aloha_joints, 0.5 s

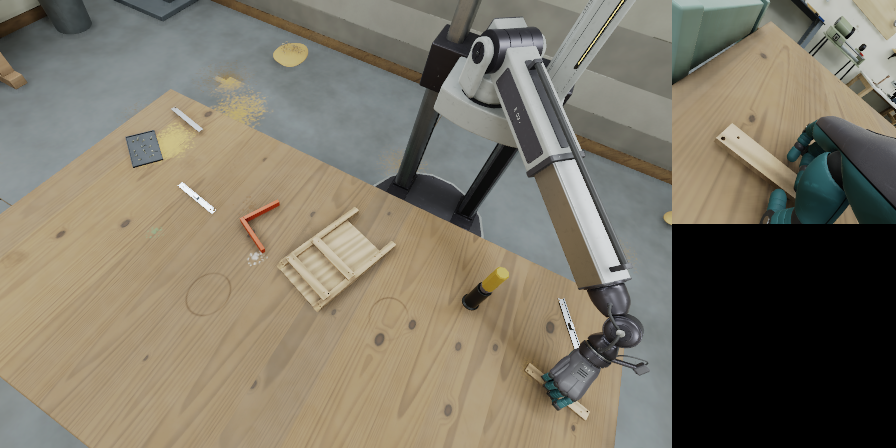R joints -43 75 278 -37 -58 72, 703 482 3, 2 0 -100, 97 -24 2, 18, tips 17 22 104, 17 74 105, 7 37 86, -9 31 79, -18 32 70. Torso joints 660. Base. Camera 1121 5 943, -50 -21 -84, -48 87 7
[-0.742, 1.307, 0.278, -0.653, -1.007, 1.261, 0.19, 0.017, 0.022, 0.104, 0.017, 0.074, 0.105, 0.007, 0.037, 0.086, -0.009, 0.031, 0.079, -0.018, 0.032, 0.070, 0.660, 0.000, 0.000, 0.000]

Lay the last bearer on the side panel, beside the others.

[-0.742, 1.302, 0.279, -0.654, -1.003, 1.263, 0.19, 0.017, 0.022, 0.104, 0.017, 0.074, 0.105, 0.007, 0.037, 0.087, -0.009, 0.031, 0.078, -0.018, 0.033, 0.071, 0.660, 0.000, 0.000, 0.000]
